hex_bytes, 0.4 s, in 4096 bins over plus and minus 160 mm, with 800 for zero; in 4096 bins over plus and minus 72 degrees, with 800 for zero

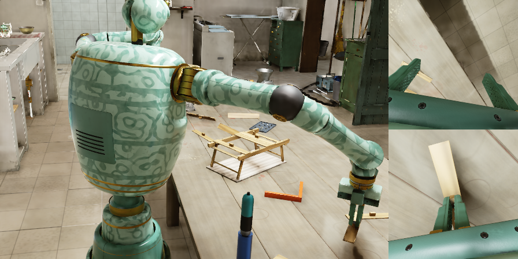R 487 660 1077, 0 100 0, 88 0 -48, 7. L -177 452 1904, 0 100 0, -83 0 56, 110. Base. Camera 1507, 1 34 94, 100 -2 0

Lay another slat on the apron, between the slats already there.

AAA47D6387FA803A90FFF800800800800800800000800800800
